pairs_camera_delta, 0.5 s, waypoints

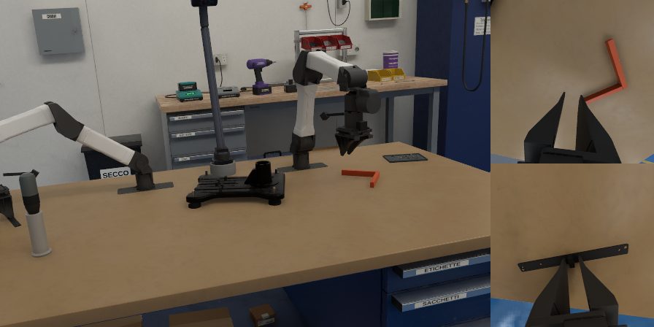R -736 157 1430, 6 97 25, 63 15 -76, 22. L 334 -39 1521, 7 96 25, 89 -17 41, 24. Camera 1251, -6 -96 -26

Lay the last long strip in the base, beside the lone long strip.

R: position x=-1 y=+0 z=+0 rotation rx=+0.0 ry=-0.1 rz=+0.2 grip=-22 | L: position x=+0 y=+0 z=+0 rotation rx=+0.1 ry=+0.0 rz=+0.1
